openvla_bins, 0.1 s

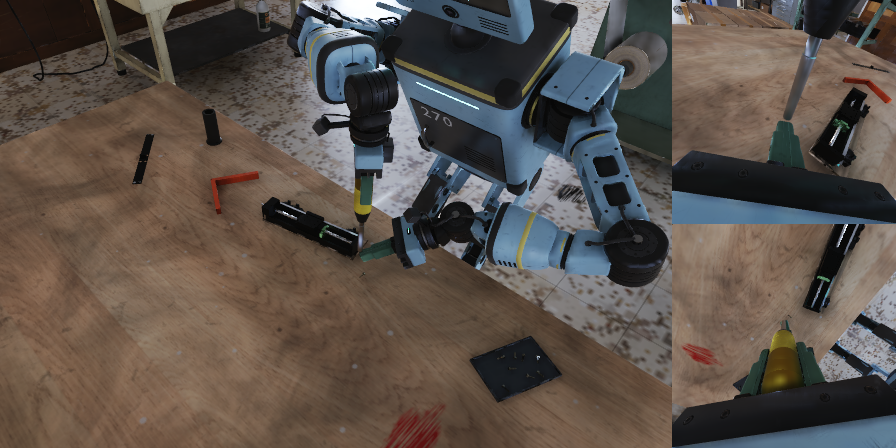R 56 -63 960, -1 73 68, 0 -68 73, 35. L 65 66 1081, -90 33 28, -2 -68 73, 0. Base. Camera 879, 1 -73 -68

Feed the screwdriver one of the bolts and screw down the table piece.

128 128 128 128 128 128 58 128 128 128 128 128 128 0 128 128 128
